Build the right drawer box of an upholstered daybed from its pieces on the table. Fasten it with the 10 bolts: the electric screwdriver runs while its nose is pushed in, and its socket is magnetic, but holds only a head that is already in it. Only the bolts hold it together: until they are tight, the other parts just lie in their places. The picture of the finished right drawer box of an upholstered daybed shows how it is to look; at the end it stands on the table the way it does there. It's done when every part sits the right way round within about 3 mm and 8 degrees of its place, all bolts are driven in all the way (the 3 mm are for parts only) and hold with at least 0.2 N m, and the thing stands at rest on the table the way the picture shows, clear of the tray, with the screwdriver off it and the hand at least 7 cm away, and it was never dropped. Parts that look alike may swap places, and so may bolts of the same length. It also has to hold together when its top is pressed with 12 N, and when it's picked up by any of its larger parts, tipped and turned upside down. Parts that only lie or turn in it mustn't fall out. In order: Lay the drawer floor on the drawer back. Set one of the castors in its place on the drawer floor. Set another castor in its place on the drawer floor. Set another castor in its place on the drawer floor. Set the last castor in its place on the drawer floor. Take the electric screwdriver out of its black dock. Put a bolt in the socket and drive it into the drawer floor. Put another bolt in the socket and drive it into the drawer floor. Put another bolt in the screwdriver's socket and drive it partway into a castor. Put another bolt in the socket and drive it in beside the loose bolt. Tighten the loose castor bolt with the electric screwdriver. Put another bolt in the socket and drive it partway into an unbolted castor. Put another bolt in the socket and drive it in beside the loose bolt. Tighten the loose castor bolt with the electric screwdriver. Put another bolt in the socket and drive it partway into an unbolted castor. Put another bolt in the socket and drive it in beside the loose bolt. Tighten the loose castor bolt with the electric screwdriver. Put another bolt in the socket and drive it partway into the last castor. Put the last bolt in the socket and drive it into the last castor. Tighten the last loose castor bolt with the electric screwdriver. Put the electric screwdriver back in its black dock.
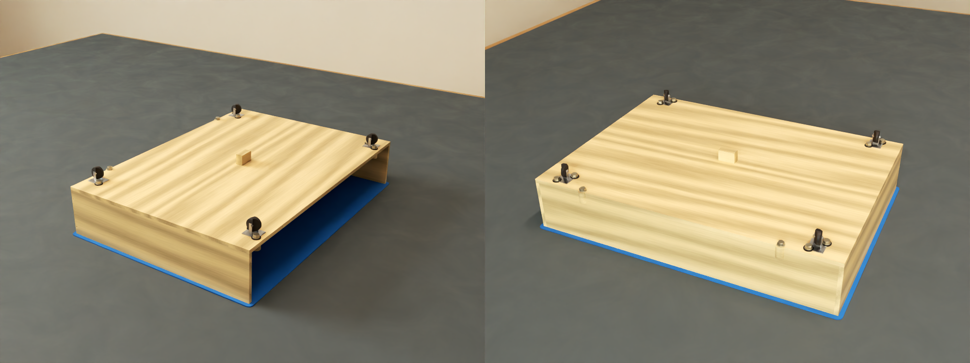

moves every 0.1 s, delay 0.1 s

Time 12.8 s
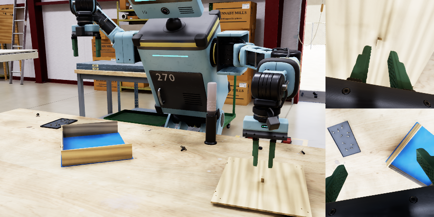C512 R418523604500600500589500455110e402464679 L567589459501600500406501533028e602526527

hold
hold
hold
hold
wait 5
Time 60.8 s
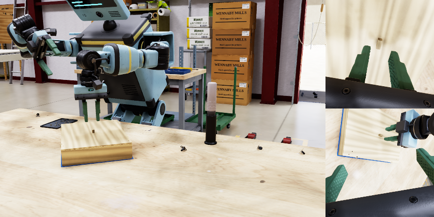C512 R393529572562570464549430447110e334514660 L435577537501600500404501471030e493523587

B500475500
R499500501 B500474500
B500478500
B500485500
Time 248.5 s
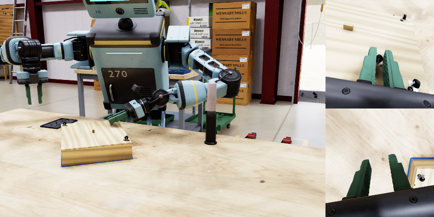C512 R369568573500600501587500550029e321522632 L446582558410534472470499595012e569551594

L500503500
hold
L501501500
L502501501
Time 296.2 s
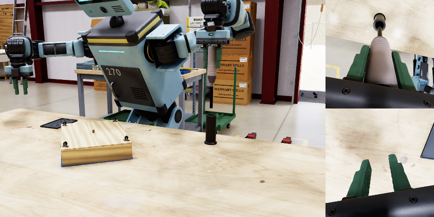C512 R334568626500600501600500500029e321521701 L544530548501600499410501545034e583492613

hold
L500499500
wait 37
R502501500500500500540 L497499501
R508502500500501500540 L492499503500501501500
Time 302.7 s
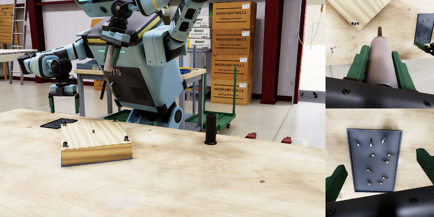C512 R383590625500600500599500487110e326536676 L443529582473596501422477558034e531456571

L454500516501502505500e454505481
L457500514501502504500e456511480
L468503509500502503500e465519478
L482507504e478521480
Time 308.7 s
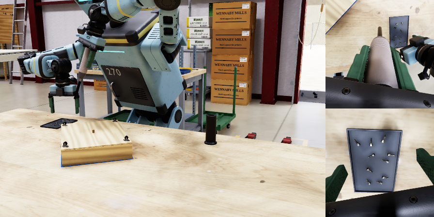C512 R383590625501600500599499487109e326536676 L418532590466594503426472561034e504464556

R498500499499509501460
R497500500499513501460
R497500500499516501460
R497500500499517501460
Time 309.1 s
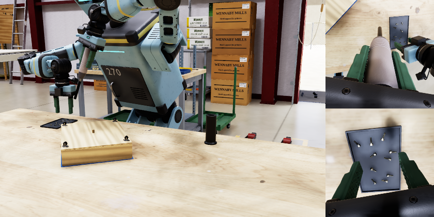C512 R382590624500600499596500471051e326537676 L418532590466594503426472561034e504464556

R496500500499517501465
R496500499499517501500
R496500499499517501500e499499502
R496500500499517500500
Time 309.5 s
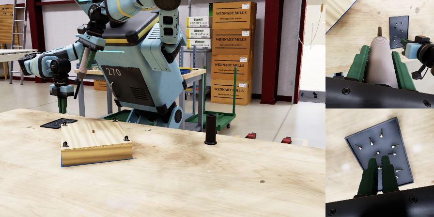C512 R381590624498600498585501447008e326538677 L418532590466594503426472561034e504464556

R496500500499517500500
R496500500499517501500
R496500499499517501500
R496500499499517501500
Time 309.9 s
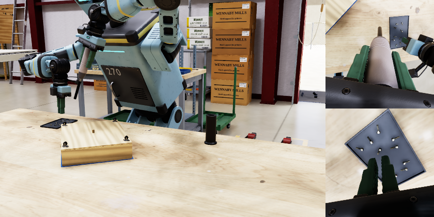C512 R379590624496600497568501427008e326538678 L418532590466594503426472561034e504464556

R496500499499517501500
R496500500499517501500
R496500501499517501500e499500500
R497500501499517501500
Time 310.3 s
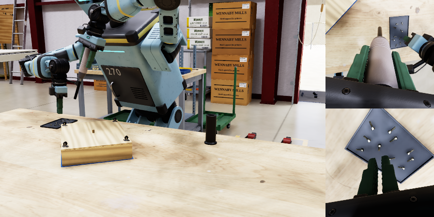C512 R378590624494600497546500411008e326540679 L418532590466594503426472561034e504464556

R497502500500517501500
R496507499499516501500
R497511499499513501500
R499513500500508500500
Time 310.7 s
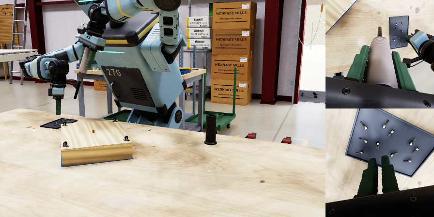C512 R376592624492600498522500403008e326541679 L418532590466594503426472561034e505464556

R500511500
R500506500
hold
hold
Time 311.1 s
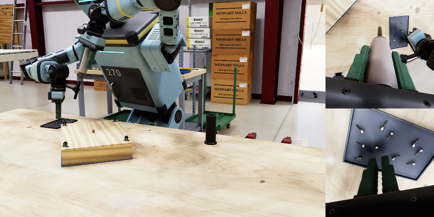C512 R376596623492600498518500402008e327544680 L418532590466594503426472561034e505464556

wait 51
R501503500
R502506500
R503508501
R503509501
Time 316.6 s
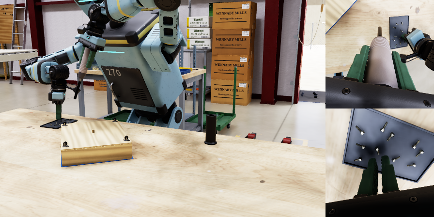C512 R376597623492600498518500402008e327544679 L418532590466594503426472561034e505464556

R502508501
R501506500
R500503500
hold
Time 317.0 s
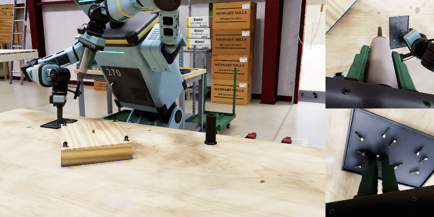C512 R377601624492600498518500402008e328546680 L418532590466594503426472561034e505464556

R500501500500500500492
hold
hold
hold
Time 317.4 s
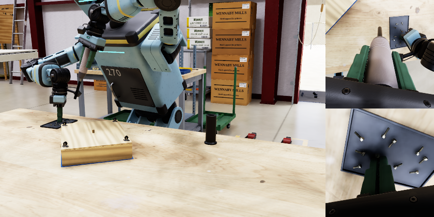C512 R377601624492600498518500402002e328546680 L418532591466594503426472561034e505464556

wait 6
R500500500
R501495500
R502487498500501499500e498491498
R505477494500502494500
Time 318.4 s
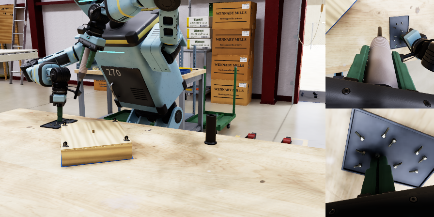C512 R377599624492600498518500402002e328546679 L418532590466594503426472561034e505464556

R509473490500503490500
R513479487500503487500
R514485485500504484500
R514489485501504483500
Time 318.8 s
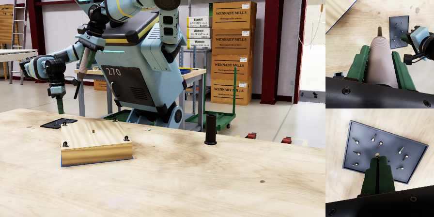C512 R382589619509600498513497401001e327542678 L418532590466594503426472561034e504464556

R515491484501504484500
R515492484500505484500
R515492485500505483500
R515492485500504483500
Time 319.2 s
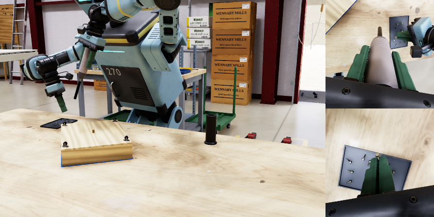C512 R388585612533594498505496400001e328544676 L418532590466594503426472561034e504464556

R515492485500504484500
R515491484500505484500
R515491484501505484500e504507496
R514490484501505484500
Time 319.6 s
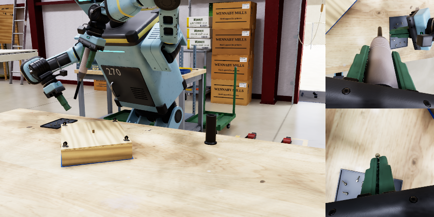C512 R395581605556583495497496400001e330549675 L418532590466594503426472561034e504464556

R513491484500504484500
R513491483500504483500
R512491484500505484500
R510493487500504487500
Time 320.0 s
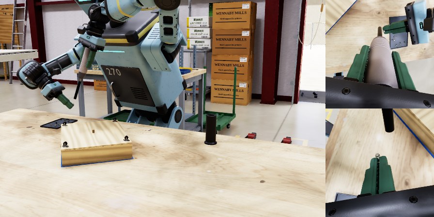C512 R401576597574566492490499401001e333553673 L418532590466594503426472561034e504464556

R507495491500503491500
R504497496500501496500
R501499499500500499500
R500500500
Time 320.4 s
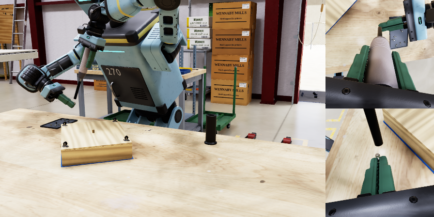C512 R403575594581558489487500401001e335557672 L418532590466594503426472561034e504464556

hold
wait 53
R501497498
R502493496
R502491496
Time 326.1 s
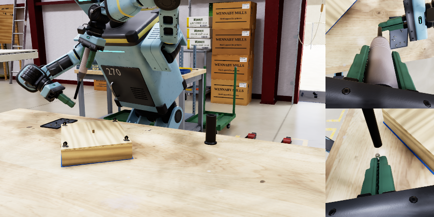C512 R404574593581558489487500401001e335556671 L418532591466594503426472561034e504464556

R502491497
R502492499
R501494500 L500499500500501501500
R501497500 L500499500498507501500
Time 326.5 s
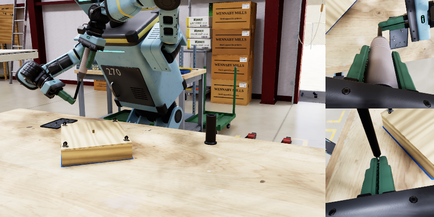C512 R404570592581558489486500401001e335555669 L418532590466594503426472561034e504464556

R501498500 L501500500495513501500
L501501500494516501500
L500501501493518501500
R501498500 L500501501493518500500
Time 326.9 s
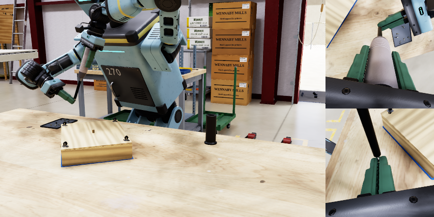C512 R404570592580558489487500401002e335555669 L418532591465594503441476577034e505465555

L500501501494517500500
R500498500 L500501500494517501500e499509494
R500498500 L500501500494517501500
L500501500494517501500
